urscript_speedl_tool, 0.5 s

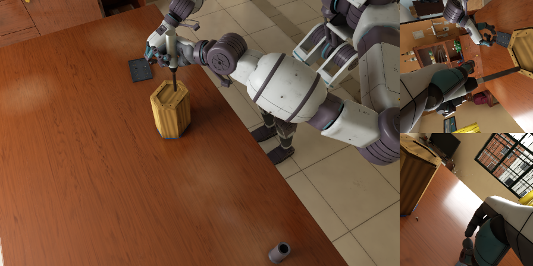R -183 876 950, -22 97 -9, -70 -23 -67, 0, tips 24 46 133, 27 71 136, 8 55 92. L -143 609 639, -90 39 -20, 21 -3 -98, 0, tips 83 -118 97, 31 -51 97, 8 -43 81. Base. Camera 1008, 0 83 55, 100 -1 0

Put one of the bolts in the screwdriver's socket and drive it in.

speedl(in_tool([0.005, -0.007, 0.031, 0.39, 0.10, 0.43]), a=5) # right
rq_move(255) # right
set_thumb([0.000, 0.000, 0.000]) # right
set_index([0.000, 0.000, 0.000]) # right
set_middle([0.000, 0.000, 0.000]) # right
speedl(in_tool([0.000, 0.000, 0.000, 0.00, 0.00, 0.00]), a=5) # left
rq_move(255) # left
set_thumb([0.000, 0.000, 0.000]) # left
set_index([0.000, 0.000, 0.000]) # left
set_middle([0.000, 0.000, 0.000]) # left
set_base([0.000, 0.000, 0.000])
